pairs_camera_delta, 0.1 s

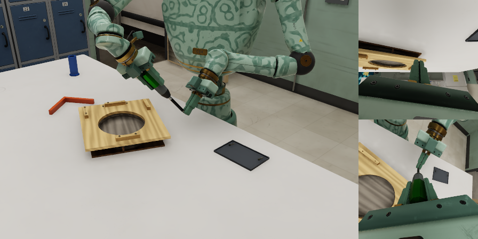R -74 -114 1170, 59 58 56, 79 -30 -53, 30. L 27 -29 1261, -53 84 -10, 53 24 -81, 2. Base. Camera 1402, 0 -89 -46

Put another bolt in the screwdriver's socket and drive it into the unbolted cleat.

R: position x=+2 y=+0 z=+1 rotation rx=+0.0 ry=+0.1 rz=-0.1 grip=-15 | L: position x=+0 y=-1 z=+0 grip=-2
